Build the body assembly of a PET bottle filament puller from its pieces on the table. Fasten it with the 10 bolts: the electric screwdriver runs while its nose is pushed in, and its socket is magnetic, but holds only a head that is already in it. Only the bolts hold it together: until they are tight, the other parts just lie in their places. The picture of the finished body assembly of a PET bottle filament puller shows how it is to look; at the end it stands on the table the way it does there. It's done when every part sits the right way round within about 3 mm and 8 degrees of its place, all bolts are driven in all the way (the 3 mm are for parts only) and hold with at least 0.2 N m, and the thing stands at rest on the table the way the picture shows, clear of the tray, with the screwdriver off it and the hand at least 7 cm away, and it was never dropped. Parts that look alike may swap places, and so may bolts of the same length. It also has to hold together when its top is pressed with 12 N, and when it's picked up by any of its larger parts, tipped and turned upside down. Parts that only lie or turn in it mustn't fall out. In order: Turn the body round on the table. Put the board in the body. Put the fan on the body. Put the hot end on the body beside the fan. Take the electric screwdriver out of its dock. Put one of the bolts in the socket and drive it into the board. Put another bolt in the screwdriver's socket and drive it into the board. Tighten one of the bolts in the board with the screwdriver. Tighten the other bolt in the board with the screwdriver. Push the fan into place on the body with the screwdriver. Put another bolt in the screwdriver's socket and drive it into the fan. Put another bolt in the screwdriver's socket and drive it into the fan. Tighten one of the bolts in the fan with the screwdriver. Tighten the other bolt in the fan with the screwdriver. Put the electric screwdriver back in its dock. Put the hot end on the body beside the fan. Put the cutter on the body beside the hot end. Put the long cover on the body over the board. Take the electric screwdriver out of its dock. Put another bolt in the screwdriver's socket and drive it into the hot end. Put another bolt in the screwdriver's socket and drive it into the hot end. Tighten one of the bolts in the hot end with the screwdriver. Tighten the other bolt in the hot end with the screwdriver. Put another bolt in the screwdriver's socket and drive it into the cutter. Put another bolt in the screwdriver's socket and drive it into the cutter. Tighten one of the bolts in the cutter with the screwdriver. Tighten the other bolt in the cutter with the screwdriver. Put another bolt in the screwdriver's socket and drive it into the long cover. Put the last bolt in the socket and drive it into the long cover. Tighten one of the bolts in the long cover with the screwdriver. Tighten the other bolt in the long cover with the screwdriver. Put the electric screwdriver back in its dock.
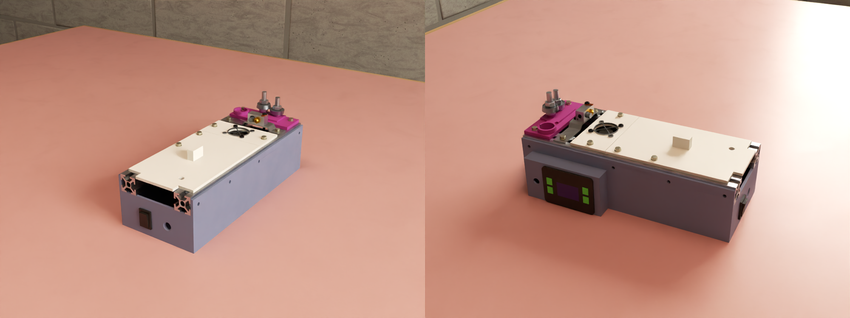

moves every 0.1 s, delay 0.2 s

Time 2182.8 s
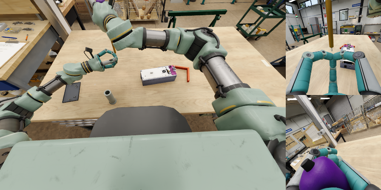C561 R453543378445498584538588528012t500503636i486492557m519488586e555555331 L465593363589498546540455420000t500507632i506496632m493495633e377590275

R501497498i527521461
Ri529522464
Rt500502499i528521463
Ri527521463
Ri526520462
Rt500503499
Ri527521464
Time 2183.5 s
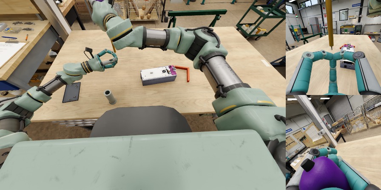C561 R453542378445498584538588528012t500503636i486492557m519488586e555555331 L465593363589498546540455420000t500507632i506496632m493495633e377590275

Ri527521461
Ri529522464
Ri528521463
Rt500503498i527521463
Ri526520462
hold
hold
Ri528522463
Ri527521461
Ri529522464
Ri528521463
Ri527521464
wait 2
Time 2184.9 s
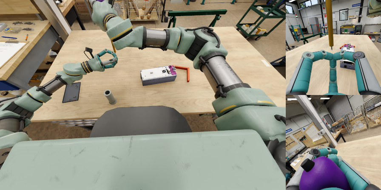C561 R453542378445498584538588528012t500503635i486492557m519488586e555555331 L465593363589498546540455420000t500507632i506496632m493495633e377590275

Ri526520462
Ri527521464
hold
Ri529522463
Ri528521463
hold
hold
Ri527521461
Ri528522464
Ri528521463
Ri527521463
Ri526520462
hold
Ri527521464
Ri527521461
Ri529522464
Ri528521463
Ri527521463
Ri526520462
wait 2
Ri528522463
Ri527521461
Rt500502499i528522464
Ri528521463
Ri527521464
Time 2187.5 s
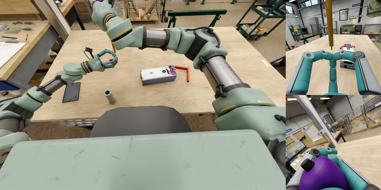C561 R453542378445498584538588528012t500503635i486492557m519488586e555555331 L465593363589498546540455420000t500507632i506496632m493495633e377590275

hold
hold
Ri526520462
Ri527521464
hold
Ri529522463
Ri528521463
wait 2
Ri527521461
Ri528522464
Ri528521463
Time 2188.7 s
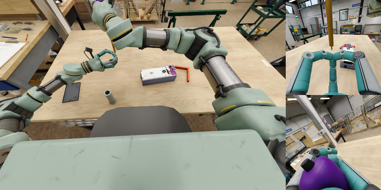C561 R453542378445498584538588528012t500503636i486492557m519488586e555555331 L465593363589498546540455420000t500507632i506496632m493495633e377590275

Ri527521463
Ri526520462
hold
Ri527521464
Ri527521461
R504497499i529522464
R513497501i528521463
R525496503i527521463
R539496505i526520462
R549497507 L504499499500500501500
R556503508 L512501500501501504500t500501501i500501500m500501500
R559510509499500499500i529522463 L522505501502502508500t500503501i503499500m498500500e508497515
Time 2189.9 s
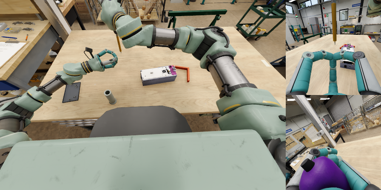C561 R463542379445498584538588528012t500503636i486492557m519488586e563554331 L466593363589498546540455420000t500507632i506496632m493495633e378590275

R559518508i527521461 L535509502502503512500t500504501m497499500
R557523508i529522464 L544512503502504516500t500504500i504498500
R555526508i528521463 L550513505503505518500i502499500m498499500
R555526509498500500500i527521464 L553514506503507519500
R555525509i526520462 L554515506503508520500
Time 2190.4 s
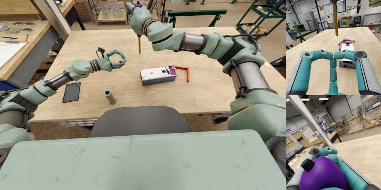C561 R489549384445498584539588527012t500503636i486492557m519488586e588557326 L479597364590511542543464417006t500511633i510494632m491494633e380587283

R555525508 L555515506503509520500
R555525508 L556516506503509519500
R556526508i528522463 L557517505503510519500
R555525508499500499500i527521461 L557517505502511518500
R551524507i529522464 L555516505502511517500e563474537
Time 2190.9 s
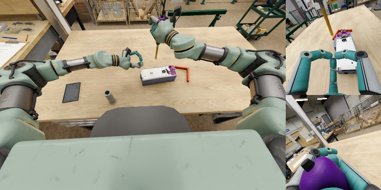C561 R511560387445499584538589526012t500503636i486492557m519488586e607562313 L501604366588536531540481410007t500512632i510494632m490494633e392568304

R542521506i528521463 L549514504502510515500
R531520505i527521464 L541512503502509513500
R516517503i526520462 L530508501501507509500
R505515500 L520505500500505506500
R499508499499500500500
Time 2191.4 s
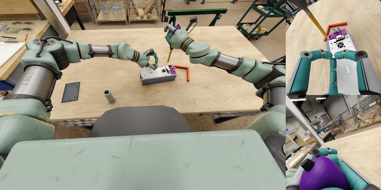C561 R532571392446500584539589525012t500503636i486492557m519488586e620567300 L525612369581556518527492404007t500512632i510494632m490494633e418556321

Ri527521464
Ri527521461
L500498498
Ri529522464
Ri528521463
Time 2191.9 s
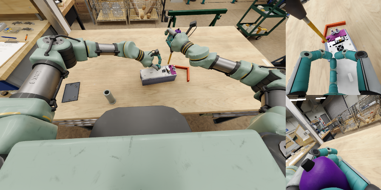C561 R533574392446500584538589525012t500503636i486492557m519488586e620571299 L528613369579559515524493403007t500512632i510494632m490494633e425556323

Ri527521464
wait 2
Ri526520462
Ri527521464
hold
Ri526520462
Ri527521464
hold
Ri529522464
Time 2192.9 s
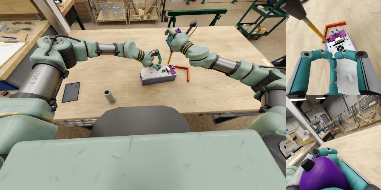C561 R533574392446500584538589525012t500503636i486492557m519488586e620571299 L529613369579559515524493403007t500512632i510494632m490494633e425556323

Ri528521463
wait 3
Ri527521461
Ri528521464
Ri528521463
Ri527521461
Ri528521464
Ri528521463
Ri527521461
Ri528521464
Ri528521463
Ri527521461
Ri528521464
Ri528521463
Ri527521464
Ri526520462
hold
hold
Ri527521464
Ri527521461
hold
hold
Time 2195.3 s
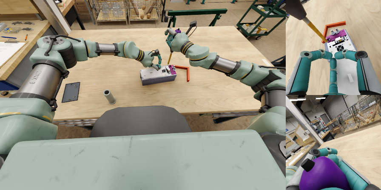C561 R533574392446500584538589525012t500503636i486492557m519488586e620571299 L529613369579559515524493403007t500512632i510494632m490494633e426556323

Ri529522464
Ri528521464
Ri527521464
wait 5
Ri526520462
Ri527521464
hold
Ri526520462
Ri527521464
hold
Ri526520462
Ri527521464
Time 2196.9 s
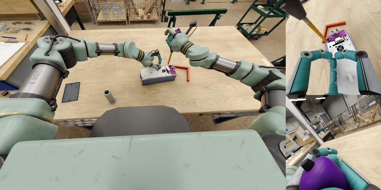C561 R533574392446500584538589525012t500503636i486492557m519488586e620571299 L529613369579559515524493403007t500512632i510494632m490494633e425556323

hold
Ri526520462
Ri527521464
hold
Ri526520462
Ri527521464
hold
Ri526520462
Ri527521464
hold
Ri526520462
Ri527521464
hold
Ri526520462
Ri527521464
hold
Ri526520462
Ri527521464
hold
Ri526520462
Ri527521464
hold
Ri526520462
Ri527521464
hold
Ri526520462
Ri527521464
hold
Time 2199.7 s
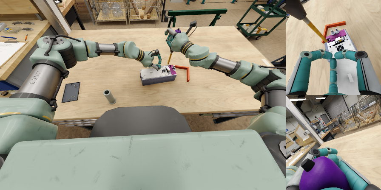C561 R533574392446500584538589525012t500503636i486492557m519488586e620571299 L529613369579559515524493403007t500512632i510494632m490494633e425556323

Ri526520462
R500500498i527521464
R500502498
R501503498i526520462
R500502498i527521464
R500501498
R499501498i526520462
